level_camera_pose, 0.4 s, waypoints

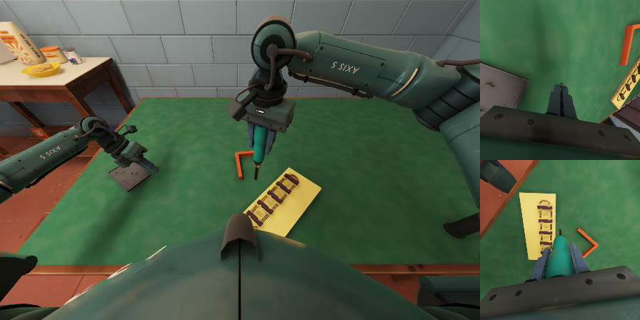R 51 271 295, 0 100 0, -87 0 50, 35. L -314 457 366, 49 87 0, 84 -47 -28, 3. Base. Head 0 48. Camera 515, 0 74 67, 100 0 0
R513568324500600500413500550035 L421614342549587500584453472003 B500500500 E500500

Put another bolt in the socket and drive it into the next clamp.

R500564320500600500413500550001 L443612334574567500550445433005 E499500
